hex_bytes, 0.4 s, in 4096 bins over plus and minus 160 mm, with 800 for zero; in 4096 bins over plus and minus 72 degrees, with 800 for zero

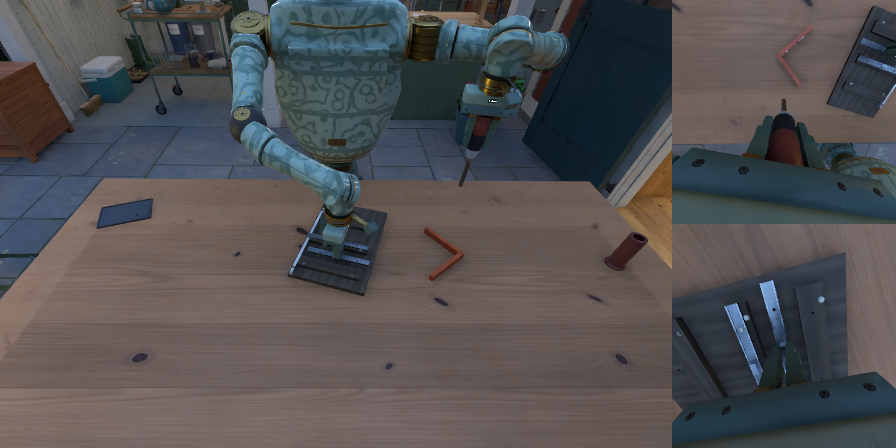R 13 653 574, 0 100 0, -29 0 -96, 7. L 334 391 694, 0 100 0, -97 0 23, 32. Base. Camera 690, 1 69 72, 100 -1 0

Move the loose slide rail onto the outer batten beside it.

7A08895F4800800800FFF800800800800800800CDA800800800
